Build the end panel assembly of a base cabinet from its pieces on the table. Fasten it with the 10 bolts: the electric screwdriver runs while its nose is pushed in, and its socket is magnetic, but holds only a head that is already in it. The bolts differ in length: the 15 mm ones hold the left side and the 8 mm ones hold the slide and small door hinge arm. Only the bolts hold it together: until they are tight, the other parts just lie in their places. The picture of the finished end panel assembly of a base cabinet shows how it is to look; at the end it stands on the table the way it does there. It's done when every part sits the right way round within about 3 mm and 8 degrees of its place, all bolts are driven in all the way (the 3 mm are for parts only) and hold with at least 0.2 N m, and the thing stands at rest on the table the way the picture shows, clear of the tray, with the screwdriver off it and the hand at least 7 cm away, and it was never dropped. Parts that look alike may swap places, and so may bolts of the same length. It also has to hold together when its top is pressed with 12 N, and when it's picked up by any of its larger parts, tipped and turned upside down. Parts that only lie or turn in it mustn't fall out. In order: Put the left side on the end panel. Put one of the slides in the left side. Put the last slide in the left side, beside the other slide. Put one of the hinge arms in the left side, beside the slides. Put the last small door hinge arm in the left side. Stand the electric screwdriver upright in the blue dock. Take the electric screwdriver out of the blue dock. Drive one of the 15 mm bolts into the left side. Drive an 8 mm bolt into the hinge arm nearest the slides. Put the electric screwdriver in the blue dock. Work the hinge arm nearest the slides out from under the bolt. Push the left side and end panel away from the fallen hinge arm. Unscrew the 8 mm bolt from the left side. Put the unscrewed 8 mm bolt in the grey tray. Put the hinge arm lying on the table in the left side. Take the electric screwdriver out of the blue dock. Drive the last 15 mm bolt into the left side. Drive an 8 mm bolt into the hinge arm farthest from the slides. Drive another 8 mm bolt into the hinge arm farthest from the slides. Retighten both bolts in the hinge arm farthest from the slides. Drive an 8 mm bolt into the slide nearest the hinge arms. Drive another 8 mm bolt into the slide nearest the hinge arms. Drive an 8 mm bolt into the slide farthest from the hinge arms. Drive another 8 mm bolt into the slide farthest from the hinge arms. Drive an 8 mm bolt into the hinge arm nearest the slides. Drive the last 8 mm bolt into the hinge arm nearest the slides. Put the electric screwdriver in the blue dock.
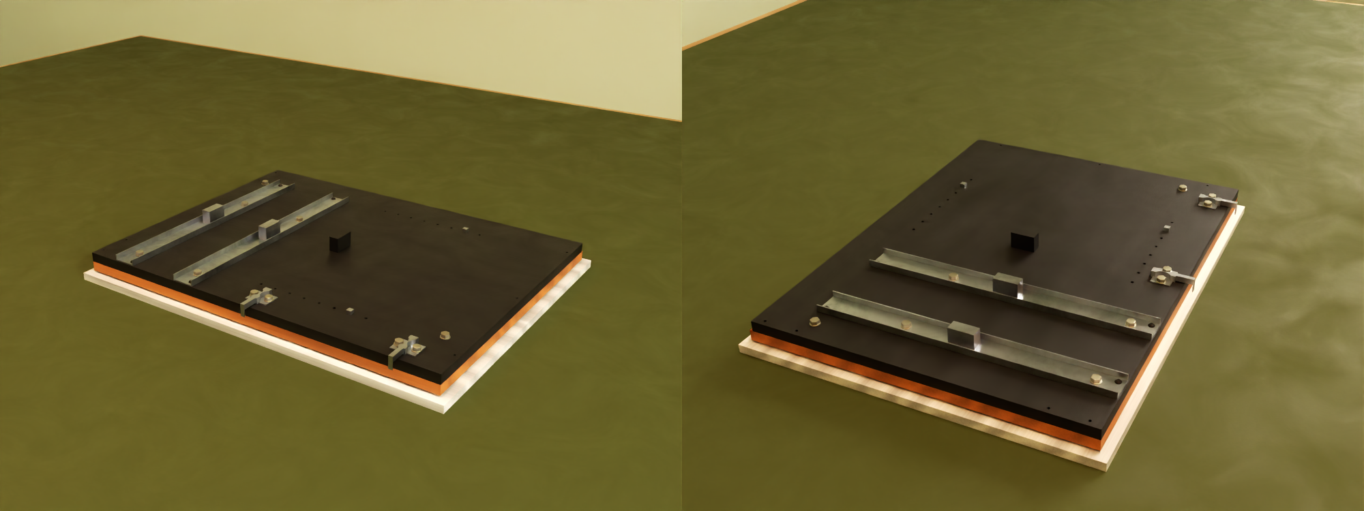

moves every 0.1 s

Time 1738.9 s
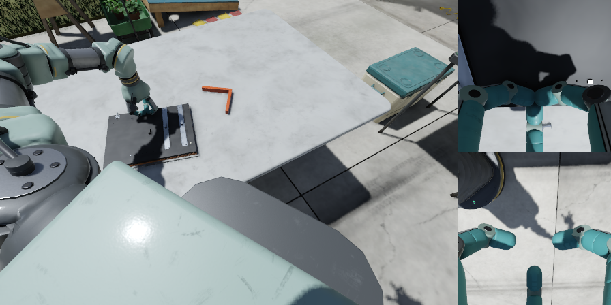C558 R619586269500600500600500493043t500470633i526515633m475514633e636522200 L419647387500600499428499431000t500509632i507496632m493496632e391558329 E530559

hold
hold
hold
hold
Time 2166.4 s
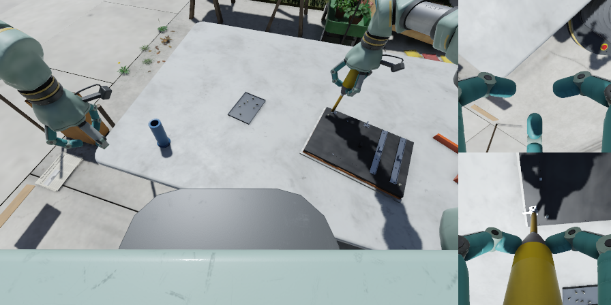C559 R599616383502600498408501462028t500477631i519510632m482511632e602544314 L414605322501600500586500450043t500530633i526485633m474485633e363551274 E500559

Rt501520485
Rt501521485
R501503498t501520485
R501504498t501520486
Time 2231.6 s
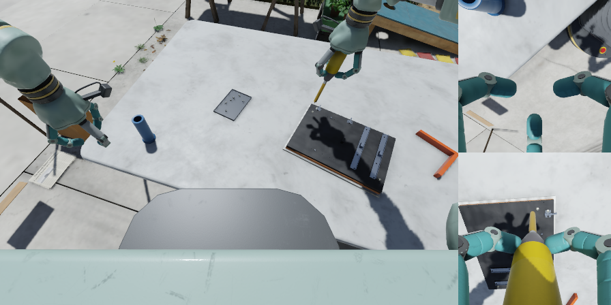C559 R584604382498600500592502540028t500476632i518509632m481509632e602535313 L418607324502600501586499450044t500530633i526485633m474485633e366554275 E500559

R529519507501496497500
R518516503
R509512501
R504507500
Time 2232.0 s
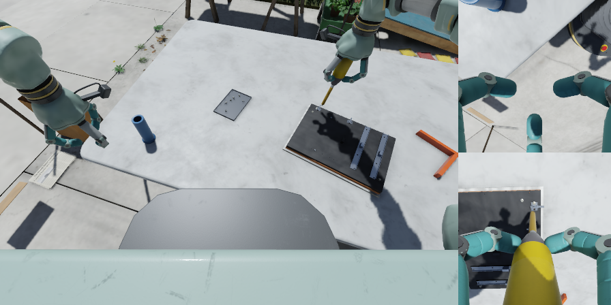C559 R591610384501600500590499543028t500476632i518509632m481509632e602540314 L417607323501600500586500450044t500530633i526485633m474485633e366553275 E500559

R501503499
hold
hold
hold
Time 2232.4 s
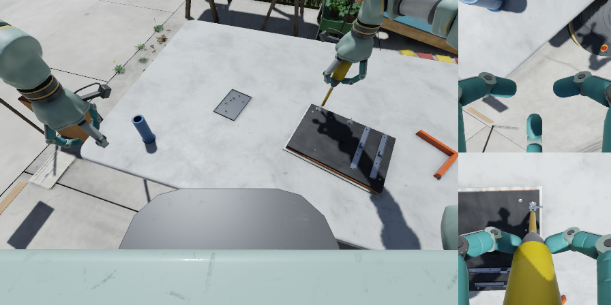C559 R591612384501600501590499543028t500476632i518509632m481509632e602541314 L417607323501600500586500450044t500530633i526485633m474485633e366553275 E500559

hold
hold
hold
hold
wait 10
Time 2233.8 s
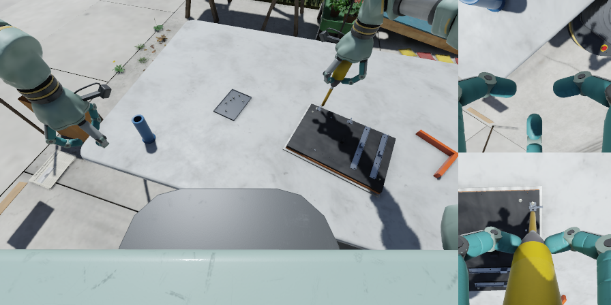C559 R591612384501600501590499543028t500476632i518509632m481509632e602540314 L417607323501600500586500450044t500530633i526485633m474485633e366553275 E500559

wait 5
Ri477483477
hold
hold
hold
hold
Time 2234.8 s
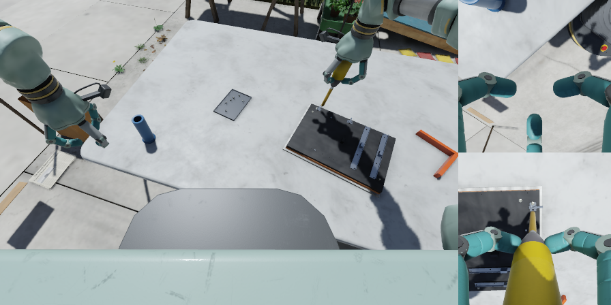C559 R591612384501600501590499543028t500476632i518509632m481509632e602540314 L417607323501600500586500450044t500530633i526485633m474485633e366553275 E500559

hold
Rm524486481
hold
hold
Rt500521485
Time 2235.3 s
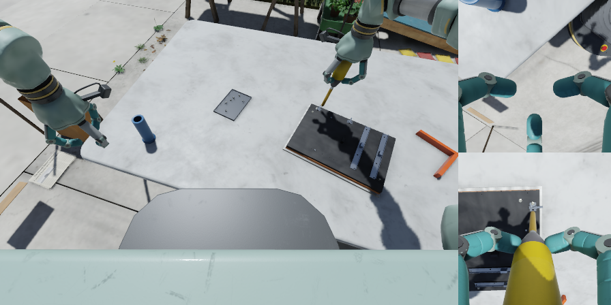C559 R591612384501600501590499543028t500476632i518509632m481510632e602540314 L417607323501600500586500450044t500530633i526485633m474485633e366553275 E500559

hold
hold
hold
hold
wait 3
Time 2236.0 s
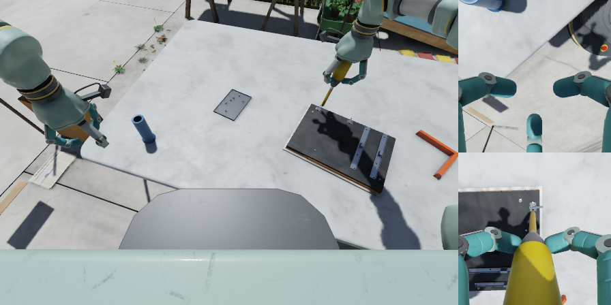C559 R591612384501600501590499543028t500476632i518509632m481510632e602540314 L417607323501600500586500450044t500530633i526485633m474485633e366553275 E500559

hold
hold
hold
hold
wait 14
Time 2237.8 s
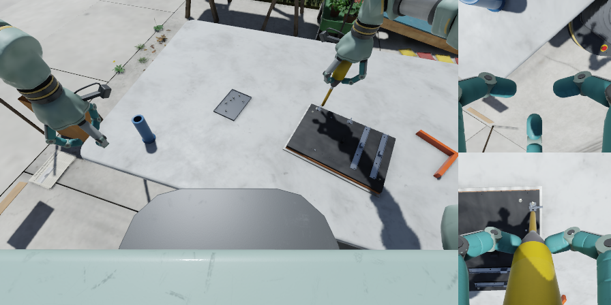C559 R591612384501600501590499543028t500476632i518509632m481510632e602540314 L417607323501600500586500450044t500530633i526485633m474485633e366553275 E500559

hold
hold
hold
hold
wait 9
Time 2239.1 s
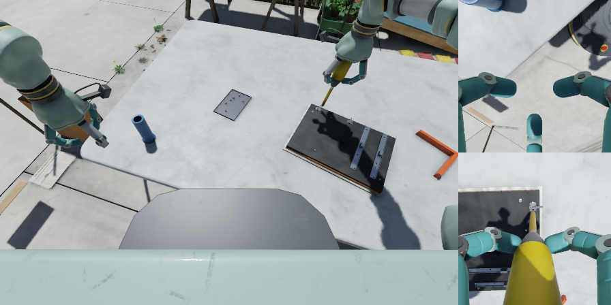C559 R591612384501600501590499543028t500476632i518509632m481510632e602540314 L417607323501600500586500450044t500530633i526485633m474485633e366553275 E500559

hold
hold
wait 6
Rm524485481
hold
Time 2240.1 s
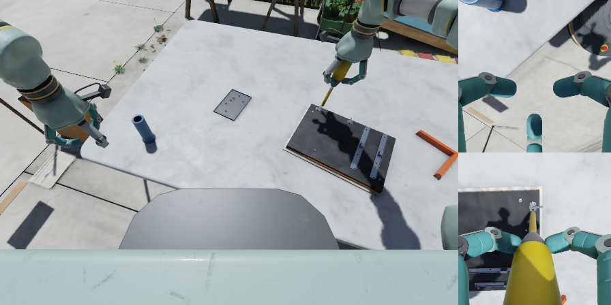C559 R591612384501600501590499543028t500476632i519509632m481510632e602540314 L417607323501600500586500450044t500530633i526485633m474485633e366553275 E500559

hold
hold
hold
hold
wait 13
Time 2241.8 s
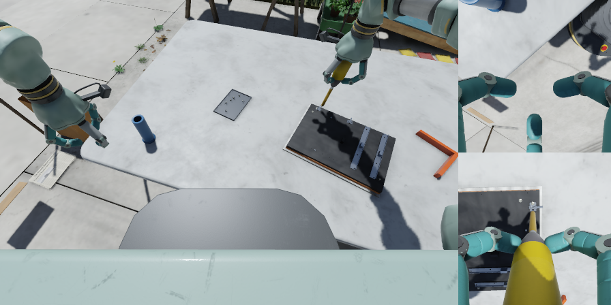C559 R591612384501600501590499543028t500476632i519509632m481510632e602540314 L417607323501600500586500450044t500530633i526485633m474485633e366553275 E500559

hold
hold
hold
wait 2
Rm524485480
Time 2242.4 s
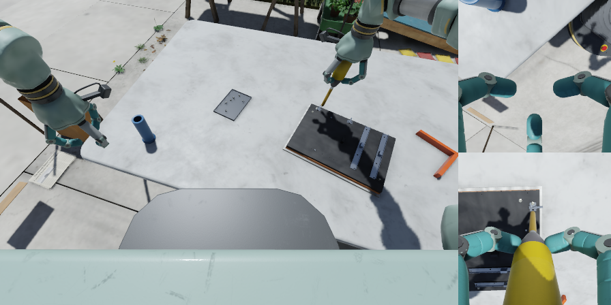C559 R591612384501600501590499543028t500476632i519509632m481510632e602540314 L417607323501600500586500450044t500530633i526485633m474485633e366553275 E500559

hold
hold
hold
hold
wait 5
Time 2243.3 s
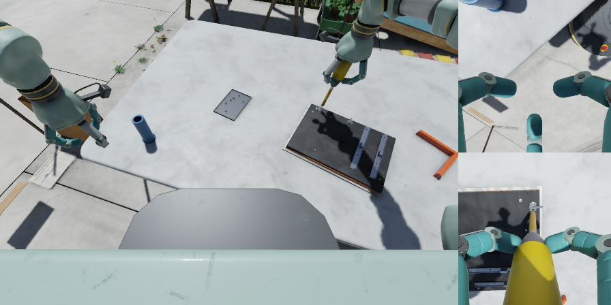C559 R591612384501600501590499543028t500476632i519509632m481510632e602540314 L417607323501600500586500450044t500530633i526485633m474485633e366553275 E500559

hold
hold
hold
hold
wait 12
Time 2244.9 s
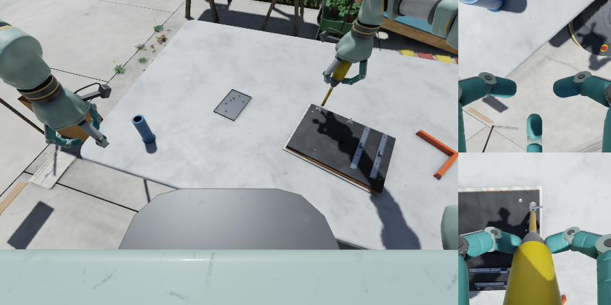C559 R591612384501600501590499543028t500476632i519509632m481510632e602540314 L417607323501600500586500450044t500530633i526485633m474485633e366553275 E500559

hold
hold
hold
hold
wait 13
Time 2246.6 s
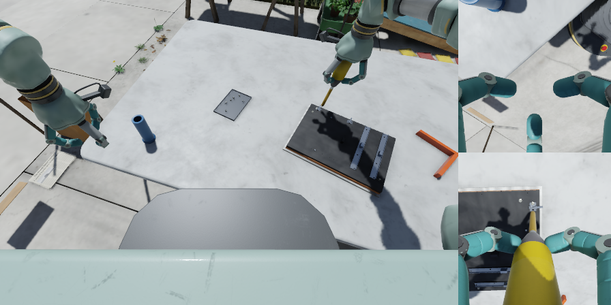C559 R591612384501600501590499543028t500476632i519509632m481510632e602540314 L417607323501600500586500450044t500530633i526485633m474485633e366553275 E500559

hold
hold
hold
hold
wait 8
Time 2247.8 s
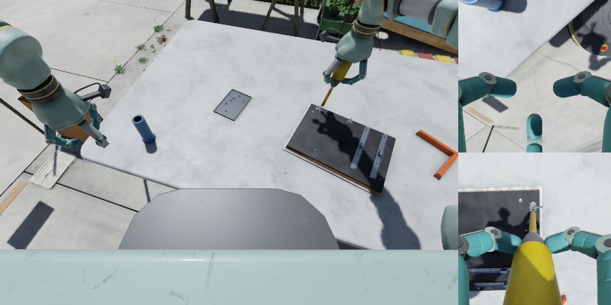C559 R591612384501600501590499543028t500476632i519509632m481510632e602540314 L417607323501600500586500450044t500530633i526485633m474485633e366553275 E500559

Ri476484477
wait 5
R500499498
R500501498
R500503498
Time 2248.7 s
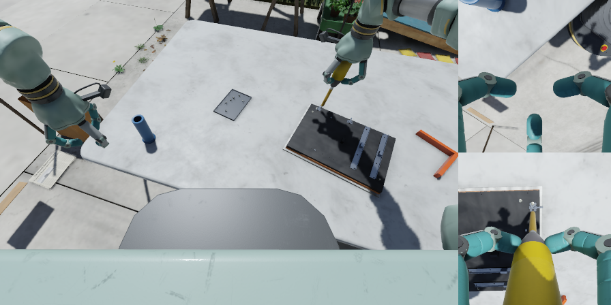C559 R591612384501600501590499543028t500476632i518509632m481510632e602541314 L417607323501600500586500450044t500530633i526485633m474485633e366553275 E500559

R500504498
R501505498
R501505498
R501505498501500500500
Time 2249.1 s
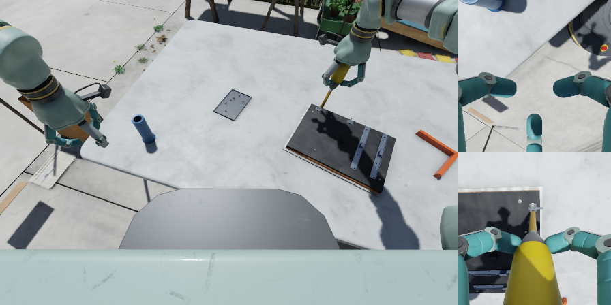C559 R591614384501600501590499543028t500476632i518509632m481510632e602542314 L417607323501600500586500450044t500530633i526485633m474485633e366553275 E500559

R500504498
R500503498
R500502498
R500501498
